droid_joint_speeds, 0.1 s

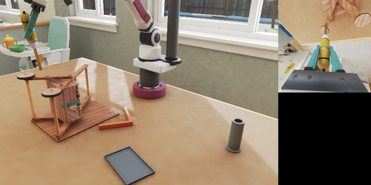R joints -3 32 54 -54 94 1, 531 -78 1127, 28 -42 -86, 45 85 -26, 31. Camera 865 758 1261, -66 -64 -40, -69 72 0

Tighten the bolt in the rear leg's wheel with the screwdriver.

[0.63, 0.01, -0.24, 1.01, -0.42, -0.45, 0.99]
